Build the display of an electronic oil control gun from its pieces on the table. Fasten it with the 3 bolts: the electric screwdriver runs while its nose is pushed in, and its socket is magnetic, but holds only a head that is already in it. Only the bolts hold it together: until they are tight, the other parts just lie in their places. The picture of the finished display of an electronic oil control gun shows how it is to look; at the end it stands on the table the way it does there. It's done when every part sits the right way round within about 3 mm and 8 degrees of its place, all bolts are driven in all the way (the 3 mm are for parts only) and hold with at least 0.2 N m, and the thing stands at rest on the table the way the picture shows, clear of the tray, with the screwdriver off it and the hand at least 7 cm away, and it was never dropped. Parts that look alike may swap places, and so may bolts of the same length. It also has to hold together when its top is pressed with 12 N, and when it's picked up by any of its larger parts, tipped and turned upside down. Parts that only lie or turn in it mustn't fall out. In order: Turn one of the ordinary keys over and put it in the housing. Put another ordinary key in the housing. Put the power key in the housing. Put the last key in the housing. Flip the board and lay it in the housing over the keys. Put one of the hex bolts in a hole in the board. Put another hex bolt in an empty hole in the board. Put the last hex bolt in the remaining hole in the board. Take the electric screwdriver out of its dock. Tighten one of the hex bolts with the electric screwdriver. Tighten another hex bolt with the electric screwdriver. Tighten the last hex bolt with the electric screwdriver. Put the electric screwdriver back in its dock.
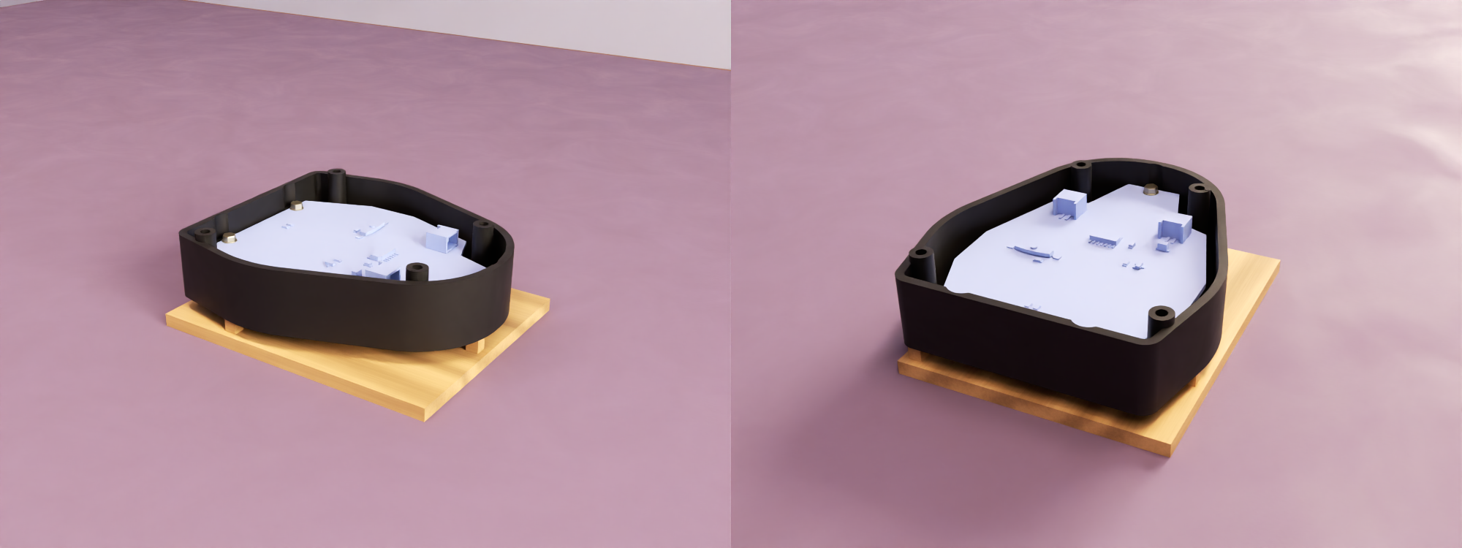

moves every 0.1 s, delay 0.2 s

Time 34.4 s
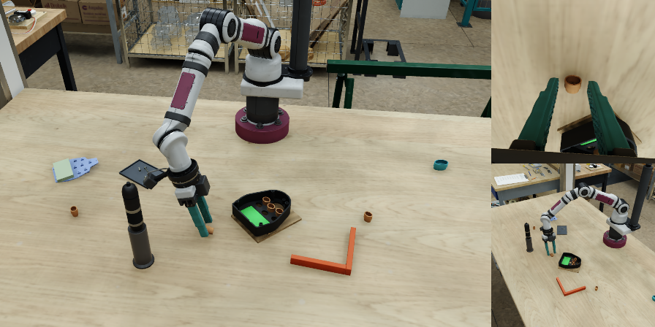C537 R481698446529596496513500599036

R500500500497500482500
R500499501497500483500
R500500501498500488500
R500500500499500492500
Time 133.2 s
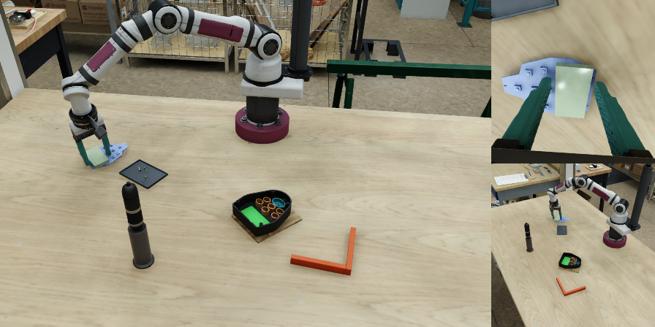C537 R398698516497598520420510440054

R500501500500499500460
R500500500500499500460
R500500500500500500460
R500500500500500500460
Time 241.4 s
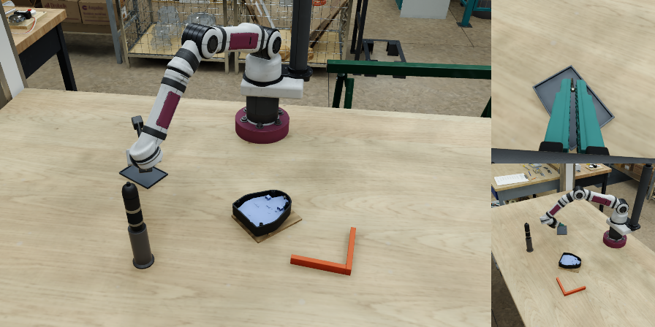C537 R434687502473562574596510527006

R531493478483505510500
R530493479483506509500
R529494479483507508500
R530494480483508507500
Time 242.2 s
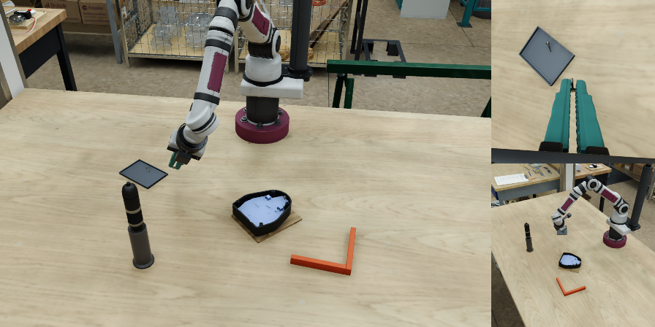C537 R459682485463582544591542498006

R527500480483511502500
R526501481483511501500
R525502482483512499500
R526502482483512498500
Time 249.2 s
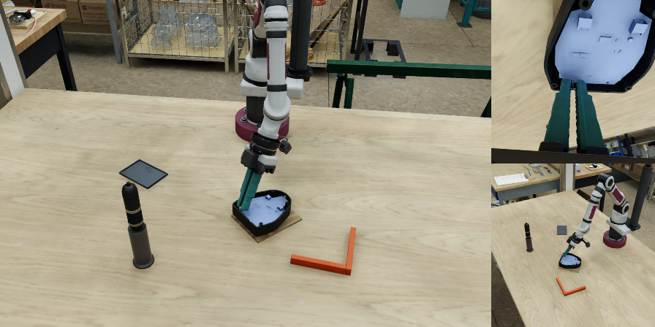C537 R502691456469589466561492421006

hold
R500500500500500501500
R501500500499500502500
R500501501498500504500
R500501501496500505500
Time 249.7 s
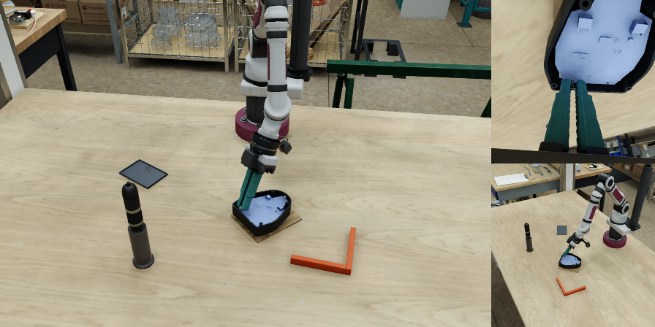C537 R502691456468588466561492421006

R501502501495500507500
R501502501495500507500
R501501500496500506500
R501501500497500504500
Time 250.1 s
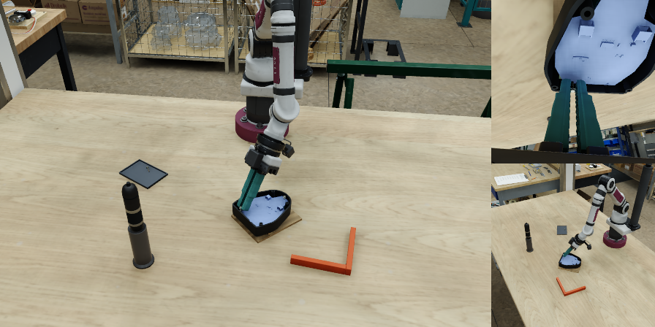C537 R502691456461583461562493422006

R501501500498500502514
R501500500499500501504
R500500500500500500500
hold
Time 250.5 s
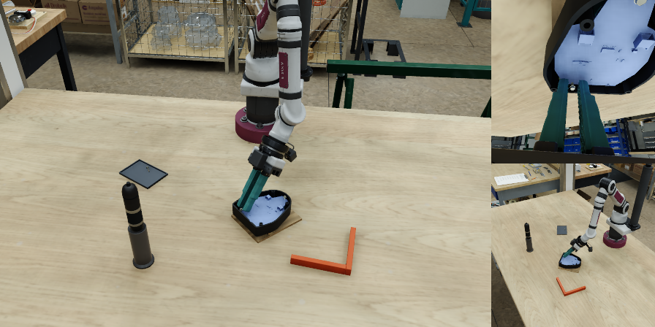C537 R502692456456579457562492422018

hold
hold
hold
hold
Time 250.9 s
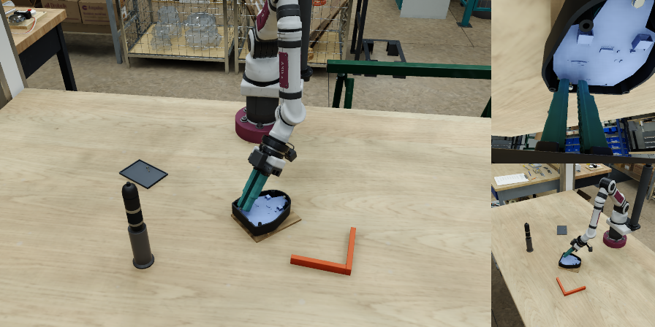C537 R502692456456579458562492422010

hold
hold
hold
hold
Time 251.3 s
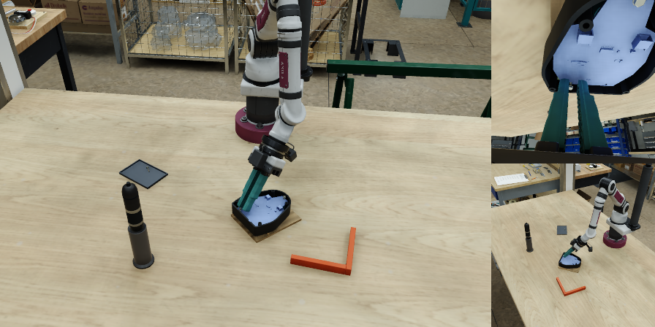C537 R502692456456579458562493422010

hold
hold
hold
hold
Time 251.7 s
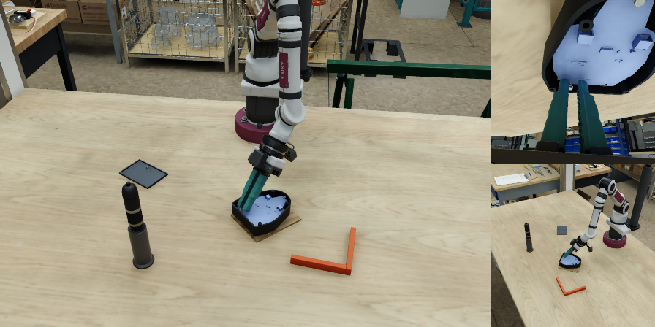C537 R502692456456579458562493422010

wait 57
R500497500
R500492500
R498486502502500501500
R494481503505500503500
R491482505509499505500
R487489509513499507500
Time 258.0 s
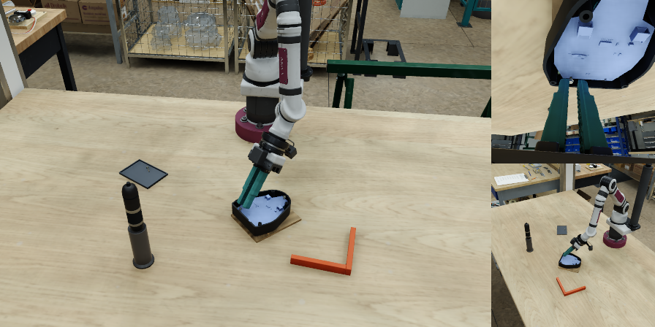C537 R502688456456580458562494422010

R484496512516499508500
R482498514519498507500
R483498514520498505500
R484498514520497502500
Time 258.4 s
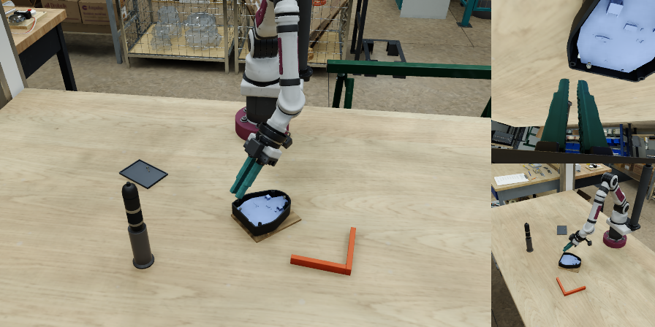C537 R497683460449581471563512423010

R484498513519497500500
R483498512519497498500
R483498513519496496500
R483498514519496494500
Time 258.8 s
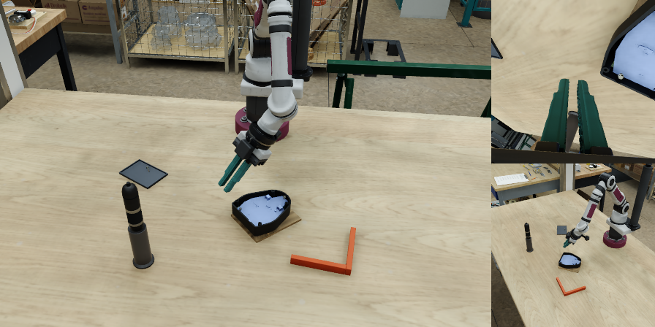C537 R490682465447584492565535433010

R483498514518495493500
R482499513516495491500
R483500513515495489500
R483500512513494487500
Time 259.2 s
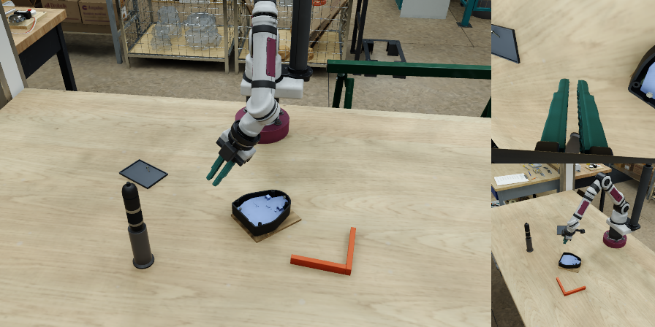C537 R482681471454588513572546448010

R483500512511494485500
R482501513509494484500
R482502513507493484500
R483501513505492483500
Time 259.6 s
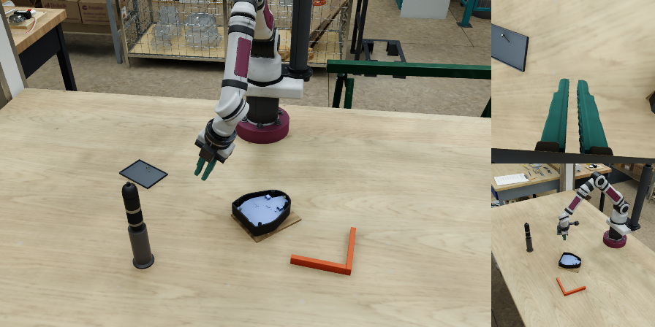C537 R475681476469591527584539462010

R483501513503492483500
R483502513501492483500
R484503512499492483500
R484503512497492483500
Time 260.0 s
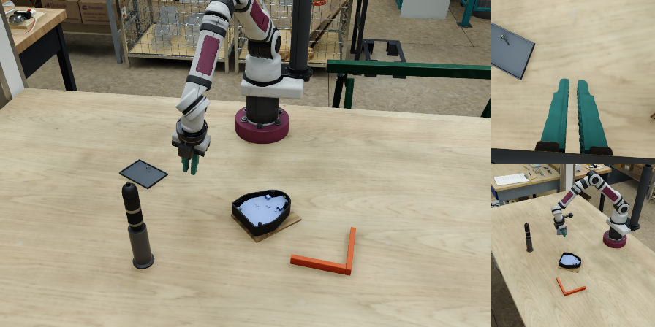C537 R467682482490594532595519474010

R484503512494492484500
R484503512492492485500
R484504513490492486500
R484504513489491487500
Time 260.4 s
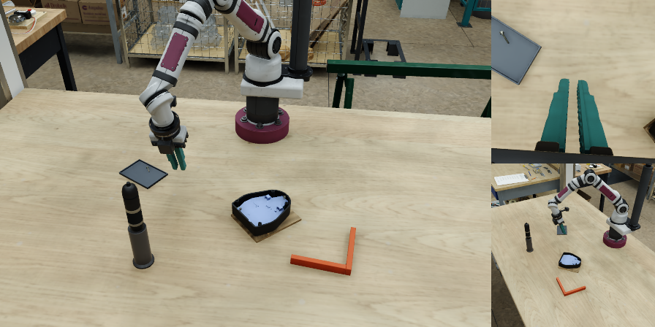C537 R461683487510595528599494485010

R484504512487491489500
R485505511486492490500
R485505511485492492500
R485505511484492494500
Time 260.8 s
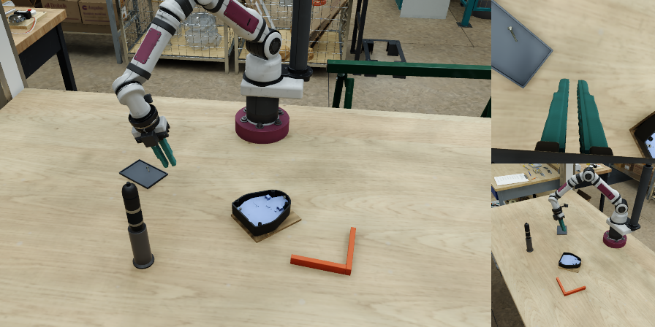C537 R454685492526595515596473500010

R485505511483492496500
R485505510482493497500
R485505510482493499500
R486504511482493501500
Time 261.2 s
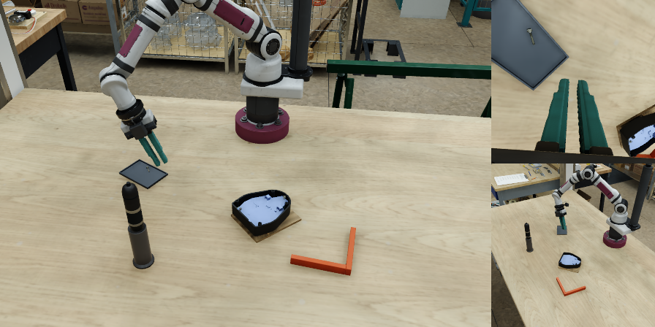C537 R447687496536593497592465518010

R486504511482493503500
R486505511482494504500
R487506511482494506500
R487506510483495508500
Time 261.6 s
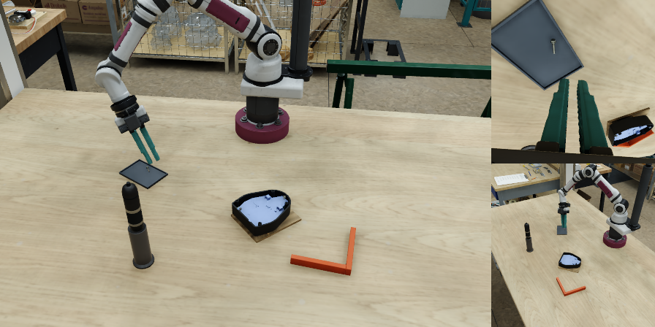C537 R441689501537589476589473536010

R488505509485496509500
R490504508487496508500
R493503506491497506500
hold
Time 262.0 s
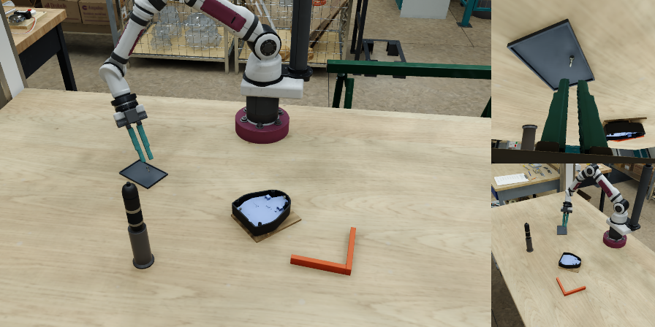C537 R436691505532584456588492547010

R499501500
hold
R500500500
hold
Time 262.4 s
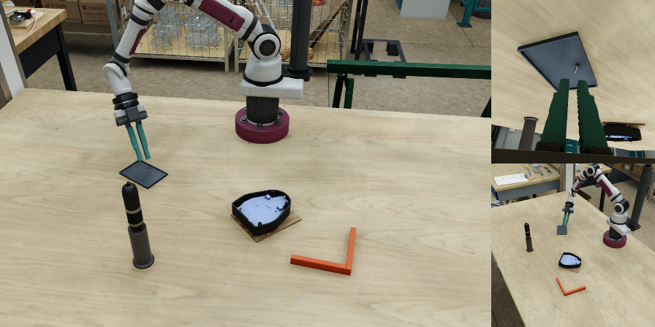C537 R434692506529582450587500550010

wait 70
R500500500500500500503
R500500500502500500503
R501500499505500500503
R502501498510499499495
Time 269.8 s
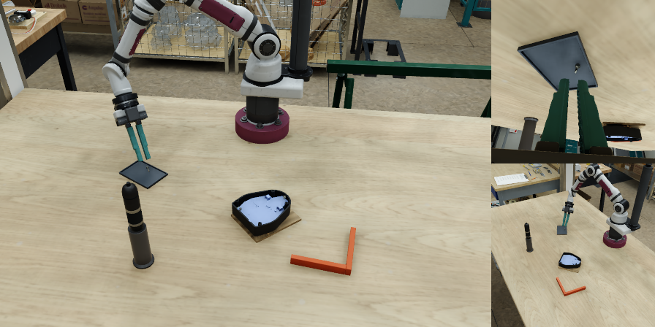C537 R434692506529582451587500550013

R502502498515499500500
R501501498518500502500
R501500498519501505500
R501500498519501508500
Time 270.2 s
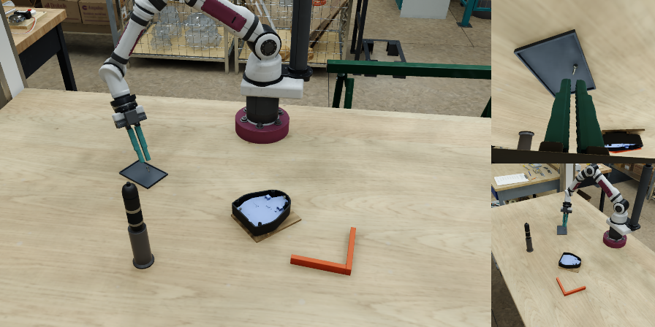C537 R434693506529589465586491550006

R502501498518501510500
R502501499515502512500
R502501498512503515500
R502505499508502513500
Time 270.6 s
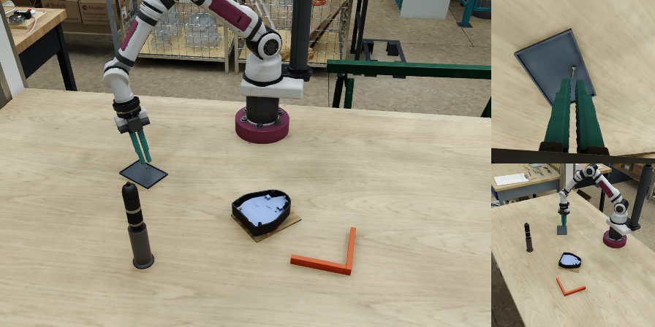C537 R435693505517598490588490546006

R502509499504501509500
R501508500502501504500
R501504500
hold
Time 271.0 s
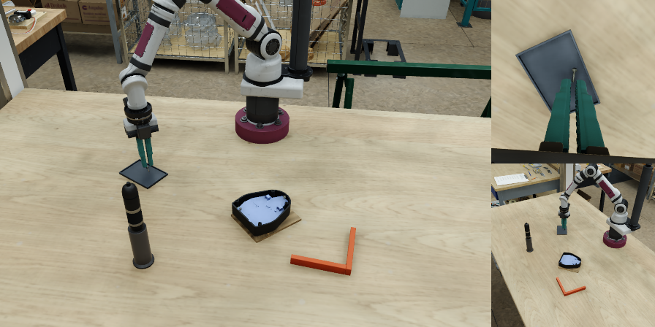C537 R436695505500600499590500543006

R500500500
hold
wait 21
R500502500500499500500
R500504501500498500500
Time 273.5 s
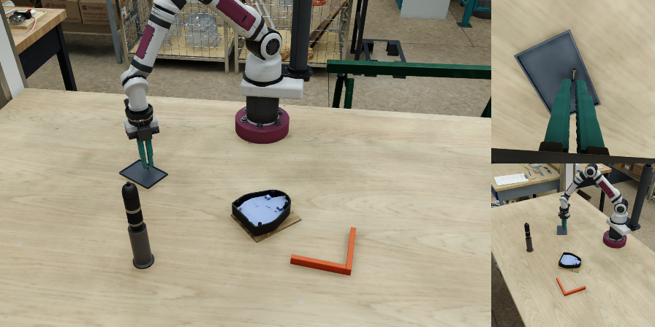C537 R436696505500600500591500542006

R500505501500498500500
R500505501
R500505500
R500505500
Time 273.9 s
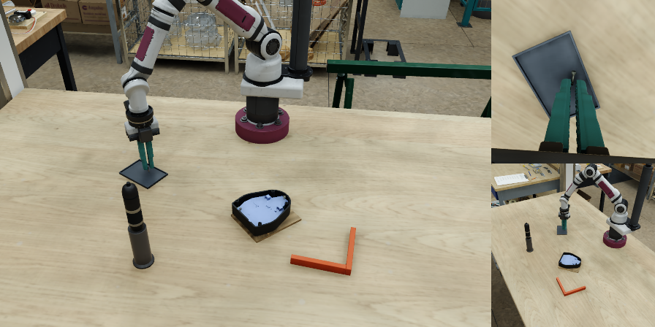C537 R436698505500600500590500545006

R500505500
R500504500
R500503500
R499502499
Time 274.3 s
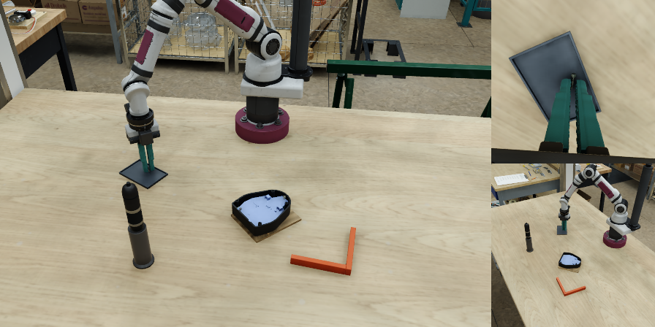C537 R436700505500600500590500544006

hold
R500500500
hold
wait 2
R500500500500500500497
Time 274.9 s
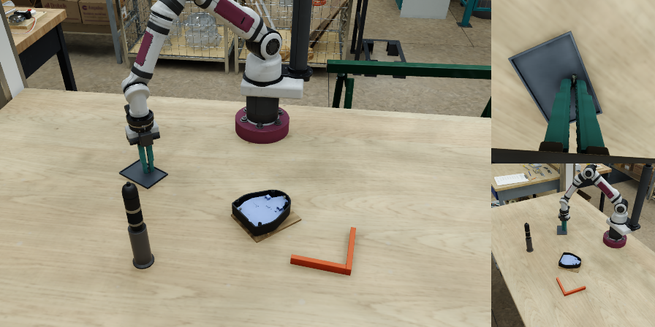C537 R436700505500600500590500544006

hold
hold
hold
hold
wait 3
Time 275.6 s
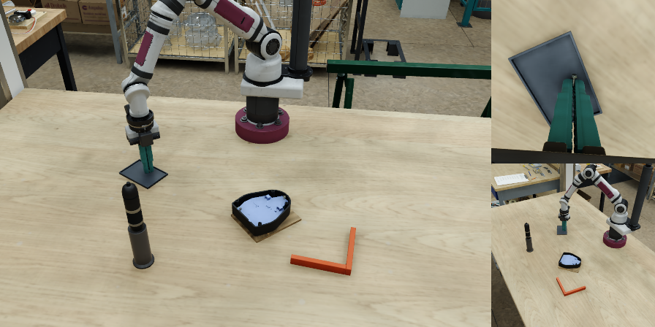C537 R436700505500600500590500544002

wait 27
R500497500
R500494499
R496493495500496500500
R492494491500493500500
R491499491500492500500
R493503492500494500500
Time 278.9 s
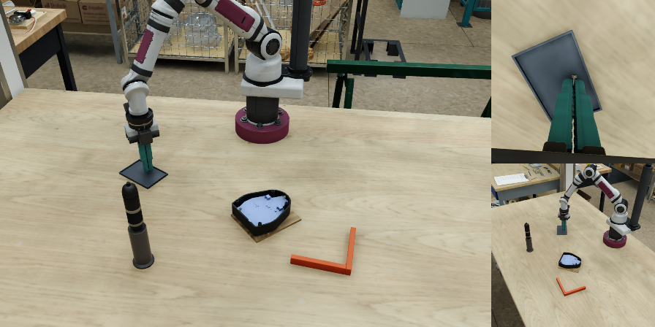C537 R435698504500600500589500546002

R496506495
R499506498
R500505500
R500503500
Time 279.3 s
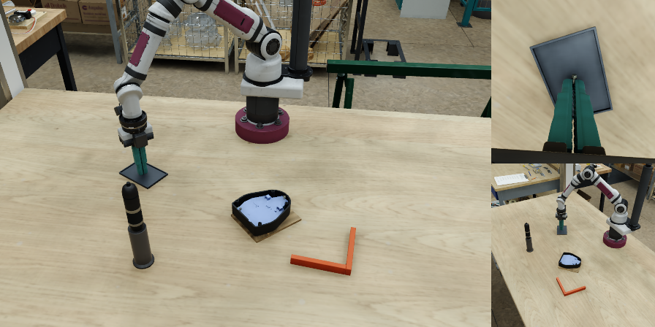C537 R432699501500600500585500553002

hold
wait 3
R500501500500499500500
R500501500500499500510
hold
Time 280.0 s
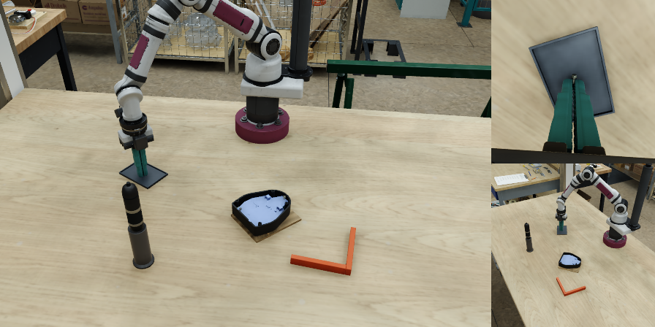C537 R432700501500600500585500553002

hold
hold
hold
hold
